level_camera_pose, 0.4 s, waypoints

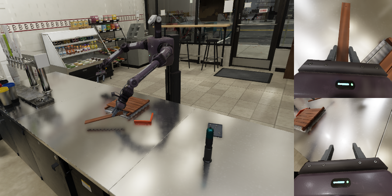R -558 653 1952, 4 53 -85, -98 19 8, 60. L -294 673 1215, -60 80 -7, -17 -4 99, 37. Base. Camera 751, -2 42 91, 100 6 0
R361663738504553415402519508060 L427668554440580493483496599037 B500500500

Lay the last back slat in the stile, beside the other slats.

L436662569446577533532483593027
